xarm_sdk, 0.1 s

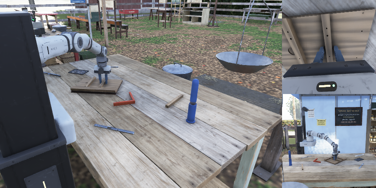R 558 -557 31, -1 1 -100, -68 -73 0, 32. Base. Camera -679 9 578, 73 -53 -44, -59 -81 0
arm.set_servo_cartesian([558.0, -557.2, 30.6, -180.0, 0.7, -42.8])
arm.set_gripper_position(245)
base.move(0.0, 0.0, 0.0)

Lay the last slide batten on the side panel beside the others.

arm.set_servo_cartesian([558.1, -557.3, 32.3, -180.0, 0.7, -42.8])
base.move(-0.2, 0.0, 0.0)
